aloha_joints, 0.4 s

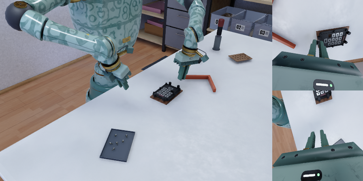R joints 86 72 -100 109 -96 68 -80, 412 -294 900, 0 42 -91, 100 0 0, 18. L joints 76 12 -91 73 -127 90 17, 491 16 833, -9 -12 -99, -29 -95 15, 11. Torso joints 333. Base. Camera 1021 -900 1446, -55 62 -55, 75 67 0
[1.332, 0.213, -1.583, 1.271, -2.208, 1.574, 0.295, 0.10, 1.498, 1.265, -1.739, 1.911, -1.681, 1.189, -1.392, 0.16, 0.333, 0.000, 0.000, 0.000]

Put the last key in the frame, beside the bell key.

[1.279, 0.056, -1.541, 1.105, -2.251, 1.574, 0.601, 0.07, 1.498, 1.265, -1.739, 1.911, -1.680, 1.189, -1.392, 0.16, 0.333, 0.000, 0.000, 0.000]
